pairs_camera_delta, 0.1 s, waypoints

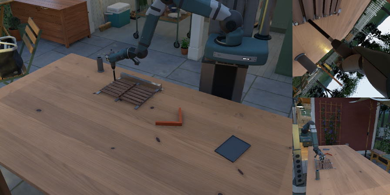R -239 -260 1683, -62 -30 72, -76 47 -45, 0, tips 35 63 103, 20 37 68, 6 35 70. Base. Camera 880, -1 -83 -55

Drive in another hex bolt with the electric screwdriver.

position x=+0 y=+0 z=+1 rotation rx=+0.1 ry=-0.1 rz=+0.3 thumb thumb_x=+0 thumb_y=+1 thumb_z=-1 index index_x=+0 index_y=+9 index_z=-9 middle middle_x=+0 middle_y=+8 middle_z=-15 | base forward=+0 left=+0 turn_left=+0.0
